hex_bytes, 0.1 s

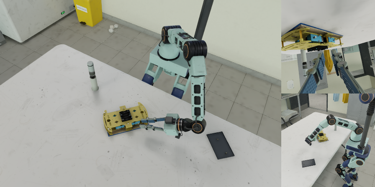R 54 978 597, -89 38 24, -23 9 -97, 22. Base. Camera 1830, 3 77 63, 100 -3 0

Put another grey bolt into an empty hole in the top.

88E8237097C18B278ED78800800800
